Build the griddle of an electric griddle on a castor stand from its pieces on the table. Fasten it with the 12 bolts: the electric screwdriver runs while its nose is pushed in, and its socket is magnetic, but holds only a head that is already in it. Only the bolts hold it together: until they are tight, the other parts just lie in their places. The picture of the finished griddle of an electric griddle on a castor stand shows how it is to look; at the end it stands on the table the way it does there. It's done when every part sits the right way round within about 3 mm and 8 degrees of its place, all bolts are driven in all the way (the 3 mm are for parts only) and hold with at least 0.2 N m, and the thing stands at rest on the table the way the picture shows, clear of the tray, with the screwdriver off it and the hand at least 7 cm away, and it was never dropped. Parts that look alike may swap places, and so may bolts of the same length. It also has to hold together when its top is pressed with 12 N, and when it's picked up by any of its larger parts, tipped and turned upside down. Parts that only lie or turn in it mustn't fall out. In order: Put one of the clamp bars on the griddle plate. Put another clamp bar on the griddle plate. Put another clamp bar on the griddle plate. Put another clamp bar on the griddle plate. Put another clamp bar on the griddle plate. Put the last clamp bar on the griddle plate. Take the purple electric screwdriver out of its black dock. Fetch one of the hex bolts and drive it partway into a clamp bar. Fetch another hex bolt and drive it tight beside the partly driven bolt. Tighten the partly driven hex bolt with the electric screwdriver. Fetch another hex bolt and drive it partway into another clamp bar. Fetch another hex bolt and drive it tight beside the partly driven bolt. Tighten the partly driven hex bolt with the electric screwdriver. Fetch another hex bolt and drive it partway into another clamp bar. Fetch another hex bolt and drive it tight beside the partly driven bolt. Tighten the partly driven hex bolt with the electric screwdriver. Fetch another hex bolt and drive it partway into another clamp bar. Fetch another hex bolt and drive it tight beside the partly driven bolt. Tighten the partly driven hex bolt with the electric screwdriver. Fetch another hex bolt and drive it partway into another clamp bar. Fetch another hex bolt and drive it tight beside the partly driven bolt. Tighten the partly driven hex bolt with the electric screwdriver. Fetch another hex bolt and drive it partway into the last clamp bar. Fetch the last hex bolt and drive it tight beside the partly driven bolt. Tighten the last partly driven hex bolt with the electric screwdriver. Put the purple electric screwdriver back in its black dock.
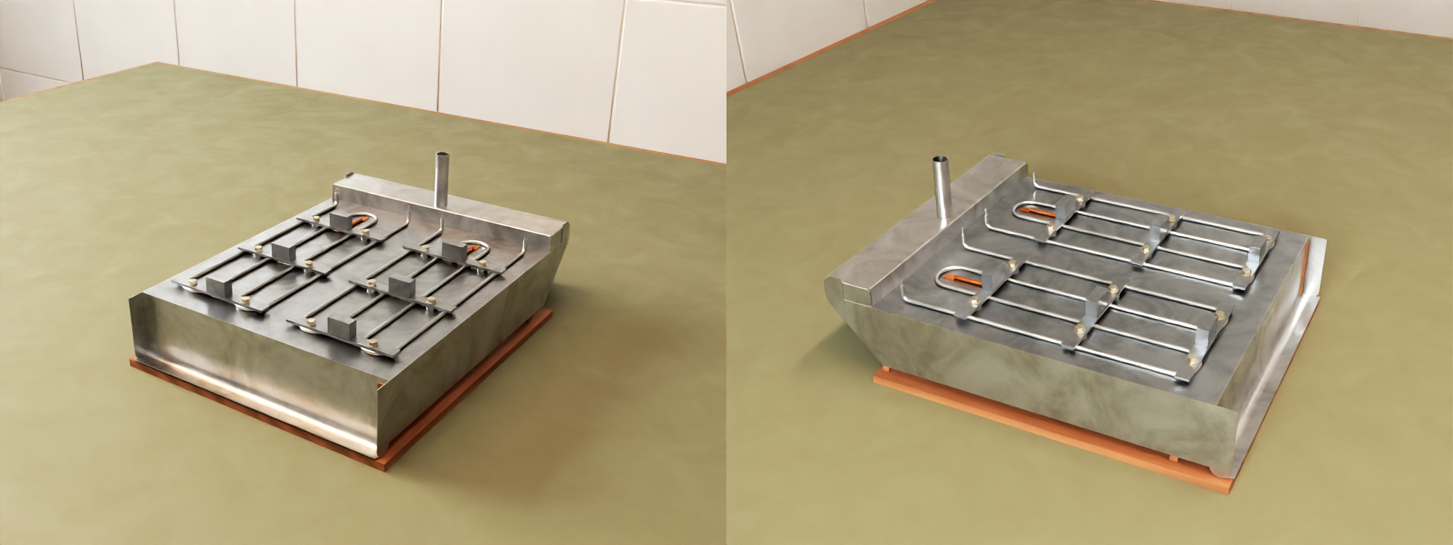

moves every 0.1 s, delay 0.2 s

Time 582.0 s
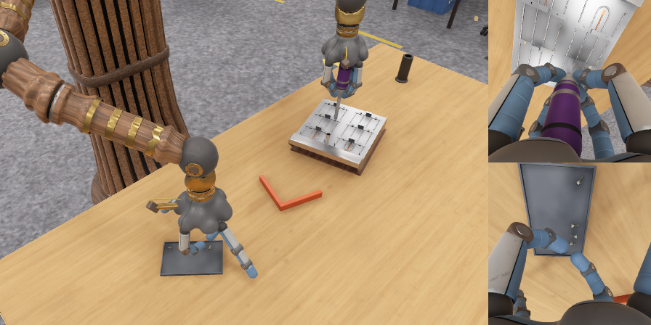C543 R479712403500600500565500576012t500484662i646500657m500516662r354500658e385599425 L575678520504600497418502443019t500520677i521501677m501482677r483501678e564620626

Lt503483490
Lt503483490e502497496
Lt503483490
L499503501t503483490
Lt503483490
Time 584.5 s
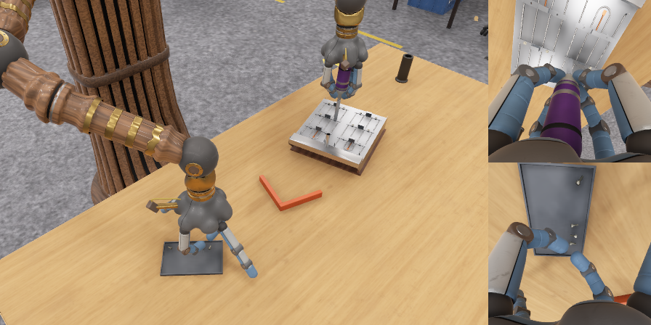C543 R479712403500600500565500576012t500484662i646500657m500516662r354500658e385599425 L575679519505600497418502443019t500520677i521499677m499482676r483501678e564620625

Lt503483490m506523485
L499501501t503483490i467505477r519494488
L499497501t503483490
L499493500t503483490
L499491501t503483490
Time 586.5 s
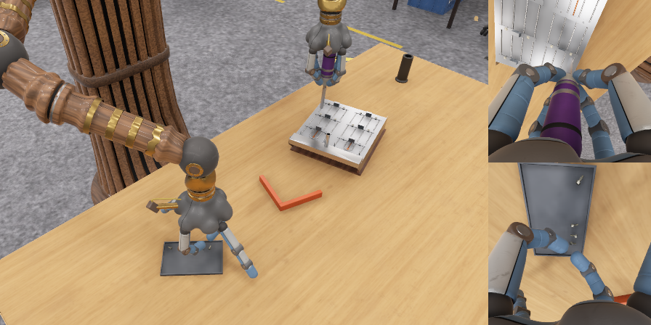C543 R479712403500600500565500576012t500484662i646500657m500516662r354500658e385599425 L564673528505600497418502443019t500520677i522501678m501482677r483500678e565615634

Lt503483490
Lt503483489
Lt503483489
Lt503483490m504523486
Lt503483490
Lt503483489
Lt503483489m504523485
Lt503483489
L499499500t503483490
L499502499t503483490
L499504499t503483490i466504476
L498506498t503483490
L498506497t503483489
L499505499t503483489
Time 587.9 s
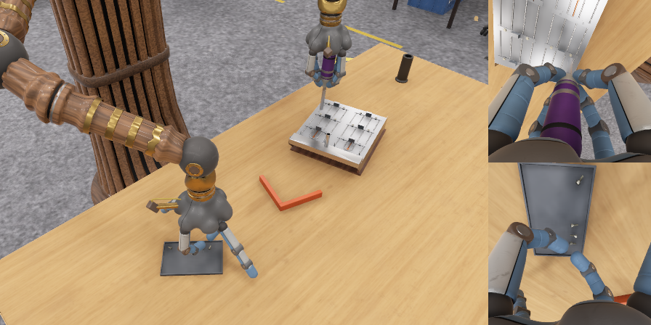C543 R479712403500600500565500576012t500484662i646500657m500516662r354500658e385599425 L564674527504600497418502443019t500520677i522500678m501482677r483500678e565615633

L499502500t503483490
L499500501t503483490
L499500501t503483490
L499500500t503483490
Lt503483490
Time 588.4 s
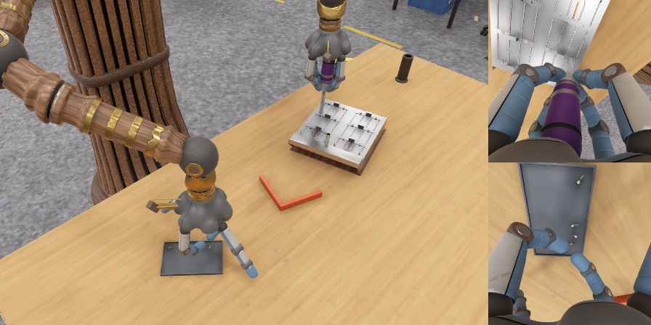C543 R479712403500600500565500576012t500484662i646500657m500516662r354500658e385599425 L564677526505600497418502443019t500520677i522501678m501482677r483500678e564617632

L500500500t503483490
L501500501t503483490
L500500503t503483490r519496489
Lt503483490
L498500502t503483490
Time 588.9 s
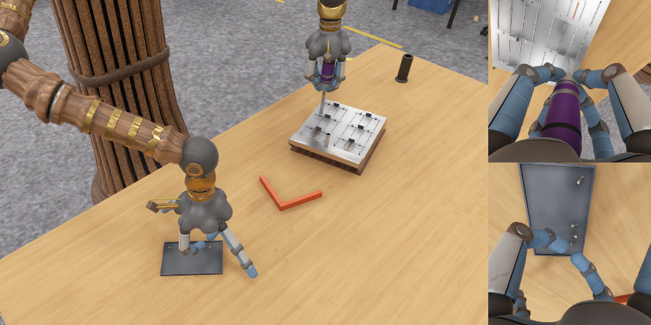C543 R479712403500600500565500576012t500484662i646500657m500516662r354500658e385600425 L564677526504600497418502443019t500520677i522501678m501482677r483500678e564617632

L497500501t503483490
L497500500t503483490
L497500499t503483490i466503476
L498500498t503483490
L500500498t503483490
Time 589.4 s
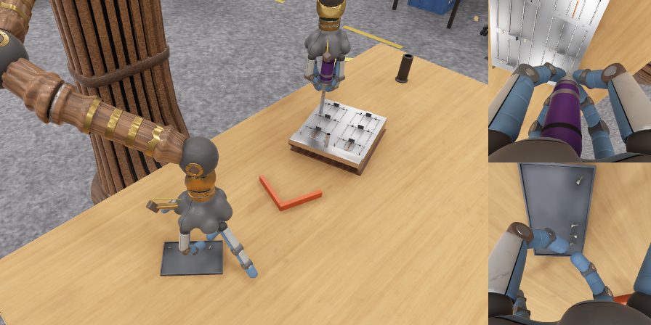C543 R479712403500600500565500576012t500484662i646500657m500516662r354500658e385599425 L563677527505600497418502443019t500520677i522501678m501482677r484500678e564617633

L501500499t503483490e501497496
L501501500t503483490
L501501501t503483490
L500500502t503483490
L499501502t503483490
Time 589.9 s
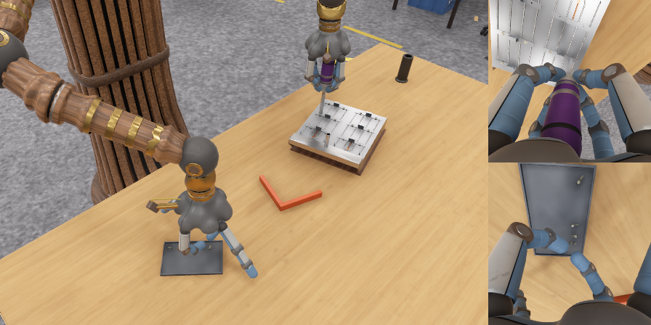C543 R479712403500600500565500576012t500484662i646500657m500516662r354500658e385599425 L563678526505600497418502443019t500520677i522501678m501481677r483500678e564617632

L499503501t503483490
L500504501t503483490
L500503501t503483490
L499503501t503483490
Lt503483490
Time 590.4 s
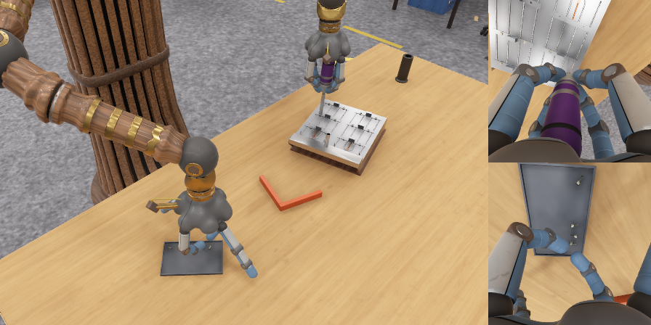C543 R479712403500600500565500576012t500484662i646500657m500516662r354500658e385599425 L564678526504600497418502443019t500520677i522501678m501482677r484500678e564617633

Lt503483490
Lt503483490r519497489
Lt503483490m503523486
Lt503483490
Lt503483490
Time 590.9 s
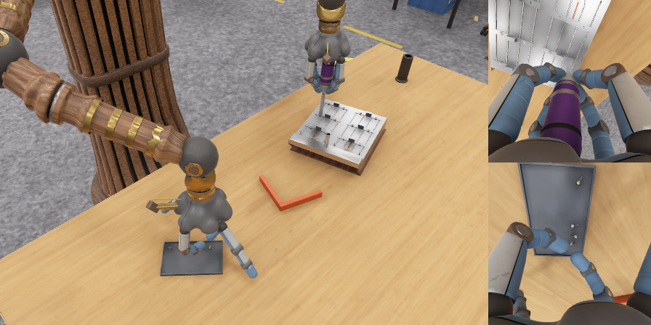C543 R479712403500600500565500576012t500484662i646500657m500516662r354500658e385599425 L563679526505600497418502443019t500520677i522501678m501482677r484500678e564618633

Lt503483490
L499503501t503483490
Lt503483490
Lt503483490
Lt503483490
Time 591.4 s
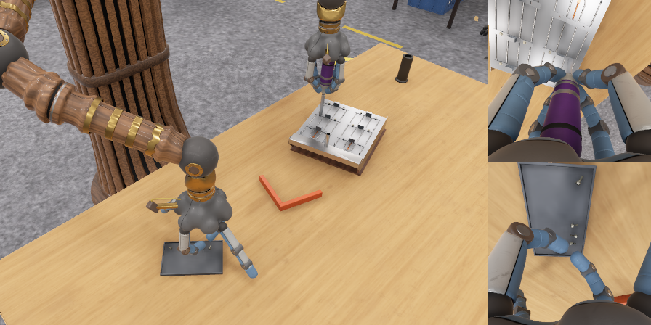C543 R479712403500600500565500576012t500484662i646500657m500516662r354500658e385599425 L563679526505600497418502443019t500520677i522501678m501482677r484500678e564618633

Lt503483490
Lt503483490i466502476
Lt503483490i465505474r519494488
Lt503483490i465506474m508522486r519493488
Lt503483490i466504476r519495488
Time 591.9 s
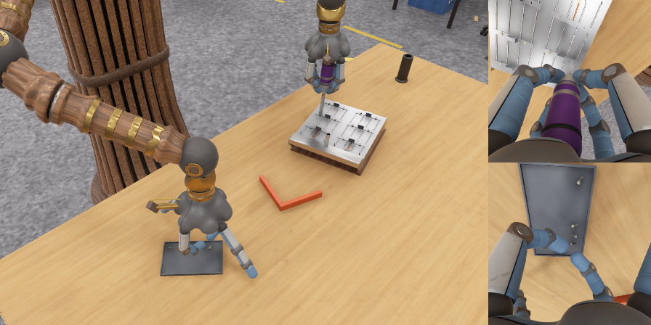C543 R479712403500600500565500576012t500484662i646500657m500516662r354500658e385599425 L564679526505600496418502443019t500520677i521498677m497482677r483503678e564618633

Lt503483490
Lt503483490
Lt503483490
Lt503483490
Lt503483490
Lt503483490
L499501501t503483490
L499497500t503483490
L500494500t503483490
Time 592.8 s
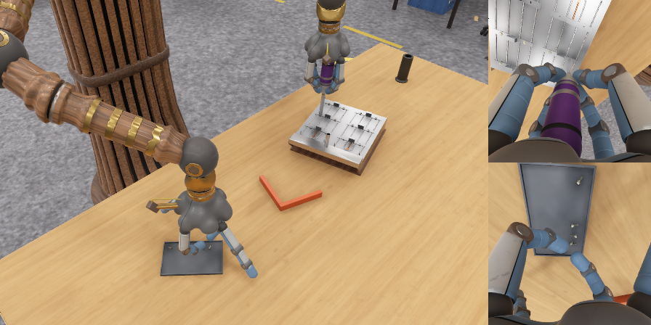C543 R479712403500600500565500576012t500484662i646500657m500516662r354500658e385599425 L563679526505600497418502443019t500520677i522500678m501482677r483501678e564618633

L500491500t503483490
L500488501t503483490
L499486503500500499500t503483489
L498489505t503483489
L499492504t503483490e503494499
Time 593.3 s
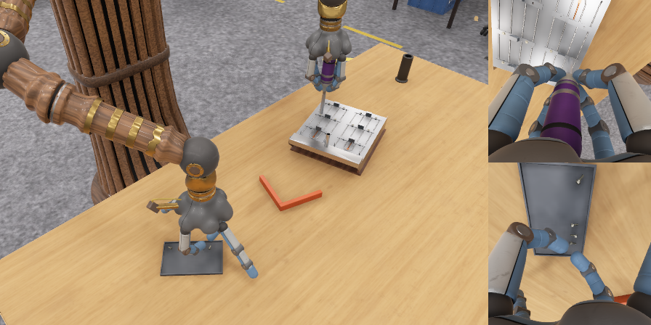C543 R479712403500600500565500576012t500484662i646500657m500516662r354500658e385599425 L564676526505600497418502443019t500520677i522501678m501482677r483500678e564617632

Lt503483490
L499498501t503483490
Lt503483490
Lt503483490
Lt503483489m504523485
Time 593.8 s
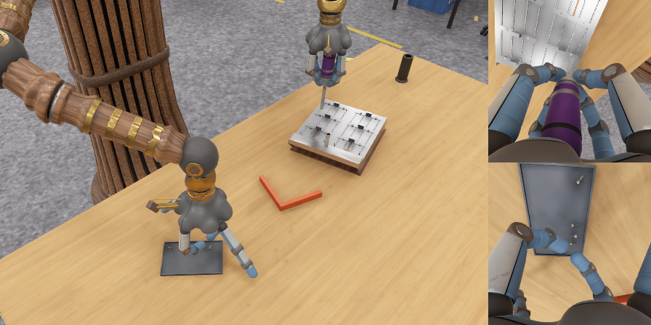C543 R479712403500600500565500576012t500484662i646500657m500516662r354500658e385599425 L564673528505600497418503443019t500520677i522501678m501482677r483500678e565615633

Lt503483489
Lt503483490r518497489
Lt503483490
Lt503483490
Lt503483490
Lt503483489
Lt503483489
Lt503483490
Lt503483490
Lt503483490
Lt503483490
Lt503483489
Lt503483489i466502475
Lt503483490
Lt503483490
Lt503483490
Lt503483490
Lt503483490
Lt503483490
Lt503483489
Lt503483489
Lt503483490
Lt503483490
Lt503483490
Lt503483490
Lt503483489
Lt503483489m503522485
Lt503483490
Lt503483490
Lt503483490
Lt503483490
Lt503483490
Lt503483490
Lt503483490
Lt503483490
Lt503483490
Lt503483490
Lt503483490
Lt503483490
Lt503483490
Lt503483490
R498501501 Lt503483490
R497503501 Lt503483490
R496507502500499500500 Lt503483490
R496511502 Lt503483490
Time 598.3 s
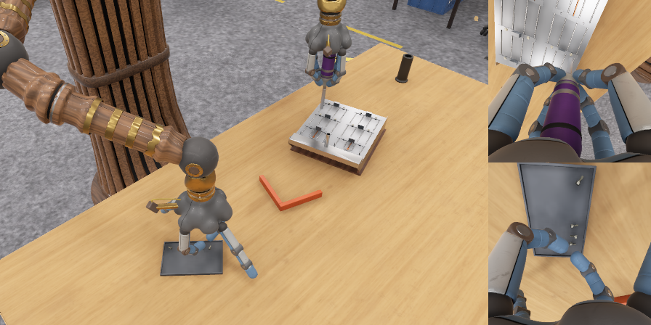C543 R478713403500600500565500576012t500484662i646500657m500516662r354500658e385600425 L564673528505600497418503443019t500520677i522500678m501482677r483500678e565615633

R496513503500499500500 Lt503483490
R496511502 Lt503483490
R497508501499499500500e506503502 Lt503483490
R498505501 Lt503483490
Lt503483490
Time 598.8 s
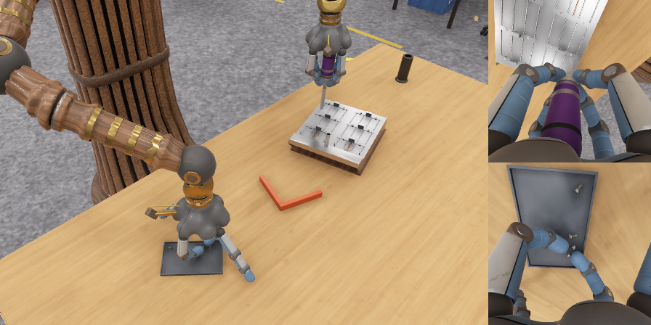C543 R477719404499600500563500577012t500484662i646500657m500516662r354500658e385603426 L564673528505600497418503443019t500520677i522500678m501482677r483500678e565615633

Rm500501501 Lt503483490
R499500501t500502500m500499501 Lt503483490
Rt500505500m500496501 Lt503483490
Lt503483490
Rt500505501m500496501 Lt503483490
Rt500505500m500496500 Lt503483490
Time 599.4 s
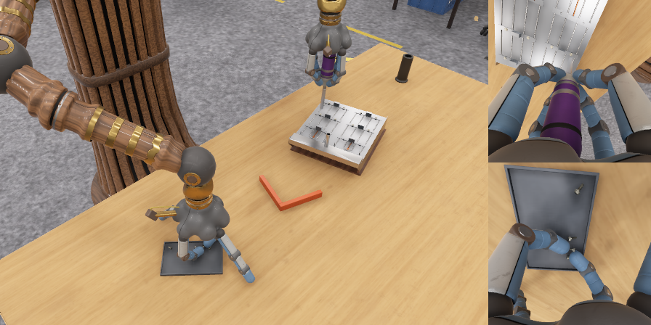C543 R477720404500600500563500578006t500487663i646500657m500513662r354500658e385603426 L564673528505600497418503443019t500520677i522500678m501482677r483500678e565614633

Rt500505500m500495500 Lt503483490
Rt500501499i500500501m500498499 Lt503483490
Rt500502498i497500503m500496497r504500503 Lt503483490
Ri493500506r507500506 Lt503483490
Ri492500506r508500506 Lt503483490
